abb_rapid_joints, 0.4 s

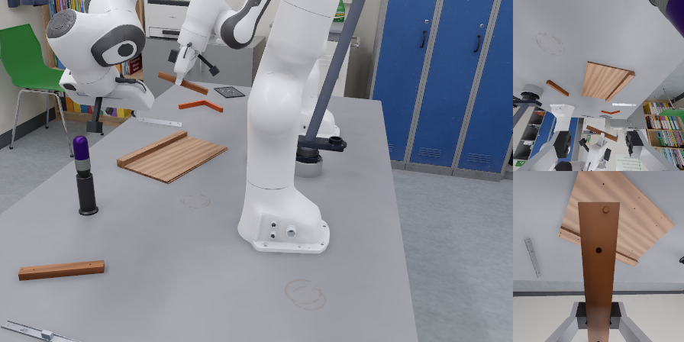R joints 15 -11 25 154 3 17 28, 427 -66 230, 29 16 -94, -19 98 11, 22. L joints -7 -15 -2 150 39 64 54, 439 320 250, -9 -59 -80, 99 -9 -5, 60. Camera -71 1325 632, 15 -89 -44, -98 -19 5
T_ROB_R: MoveAbsJ [14.9,-10.7,25.4,153.7,3.0,17.0,27.8], vmax, fine, tool0;
T_ROB_R: g_MoveTo 21.7;
T_ROB_L: MoveAbsJ [-6.6,-15.2,-1.6,149.7,38.7,63.8,54.2], vmax, fine, tool0;
T_ROB_L: g_MoveTo 60.4;

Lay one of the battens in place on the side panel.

T_ROB_R: MoveAbsJ [18.2,-6.8,22.0,153.6,-1.8,17.6,2.5], vmax, fine, tool0;
T_ROB_R: g_MoveTo 0.0;
T_ROB_L: MoveAbsJ [-10.4,-14.4,-5.1,148.6,22.2,57.1,32.3], vmax, fine, tool0;
